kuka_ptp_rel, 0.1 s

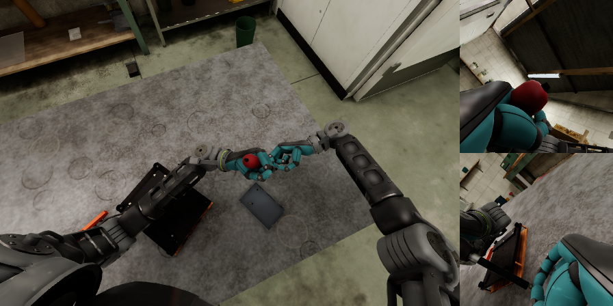R joints 58 21 -80 53 134 -92 -14, 435 -49 123, -96 16 -22, 22 92 -31, 0, tips 18 41 106, 20 54 108, 7 45 63, -10 43 56. L joints -4 13 -22 109 126 -61 -21, 338 -28 290, -55 -82 19, -77 40 -50, 0, tips 35 -65 103, 20 -38 67, 5 -38 67, -9 -35 61. Torso joints 359. Base. Camera 211 22 737, 33 14 -93, 40 -92 0

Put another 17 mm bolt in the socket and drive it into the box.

R: PTP_REL {A1 0.04, A2 -0.02, A3 0.02, A4 0.07, A5 0.01, A6 0.03, A7 0.10}
L: SET_index({index_x -0.9, index_y 0.1, index_z -0.5})
